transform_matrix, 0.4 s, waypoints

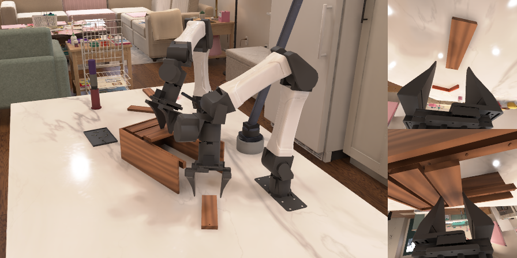R 316 -6 890, 45 16 -88, -34 94 -1, 42. L 304 316 822, 17 33 -93, -91 42 -2, 68. Camera 699 1231 1443, -33 -86 -40, -93 36 0
right matrix: -0.822 -0.343 0.453 0.316 -0.304 0.939 0.160 -0.006 -0.481 -0.007 -0.877 0.890; gripper: 0.042
left matrix: -0.386 -0.906 0.172 0.304 -0.846 0.422 0.326 0.316 -0.368 -0.020 -0.930 0.822; gripper: 0.068

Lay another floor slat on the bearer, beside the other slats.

right matrix: -0.822 -0.343 0.453 0.316 -0.304 0.939 0.160 -0.005 -0.481 -0.007 -0.877 0.890; gripper: 0.032
left matrix: -0.367 -0.918 0.150 0.300 -0.851 0.396 0.345 0.319 -0.376 -0.001 -0.927 0.804
